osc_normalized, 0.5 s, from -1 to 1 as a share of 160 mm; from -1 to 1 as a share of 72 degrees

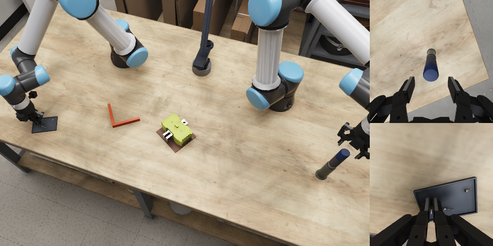R 578 -627 31, 0 0 -100, -23 97 0, 6. L 392 669 266, 0 0 -100, 50 87 0, 62. Camera 1011 281 1221, -47 -18 -86, -34 94 -1

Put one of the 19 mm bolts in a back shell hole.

[-0.075, 0.250, 0.282, 0.036, 0.110, -0.065, 0.96, 0.000, 0.000, 0.000, 0.000, 0.000, 0.000, -0.45]
